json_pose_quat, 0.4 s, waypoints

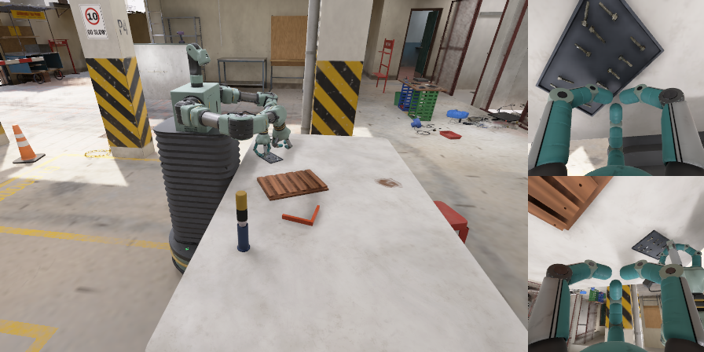R 496 -45 156, 14 51 -85, -72 64 26, 14, tips 0 -15 133, 13 7 133, -13 7 133. L 358 108 18, 0 -1 -100, 41 -91 1, 12, tips 0 14 133, 12 -7 133, -12 -7 132. Base. Camera 585 -1430 702, -13 88 -47, 99 14 0
{"right": {"position": [0.496, -0.045, 0.156], "rotation": [0.167, -0.362, 0.891, 0.216], "gripper": 0.014, "thumb": [0.000, -0.015, 0.133], "index": [0.013, 0.007, 0.133], "middle": [-0.013, 0.007, 0.133]}, "left": {"position": [0.358, 0.108, 0.018], "rotation": [0.004, 0.978, 0.207, -0.003], "gripper": 0.012, "thumb": [0.000, 0.014, 0.133], "index": [0.012, -0.007, 0.133], "middle": [-0.012, -0.007, 0.132]}, "base": [0.000, 0.000, 0.000]}

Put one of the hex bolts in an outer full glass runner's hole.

{"right": {"rotation": [0.167, -0.362, 0.892, 0.215], "index": [0.013, 0.008, 0.133]}, "left": {"position": [0.393, 0.113, 0.012], "rotation": [-0.025, 0.999, 0.019, -0.004], "thumb": [0.000, 0.014, 0.132], "index": [0.012, -0.006, 0.133]}}
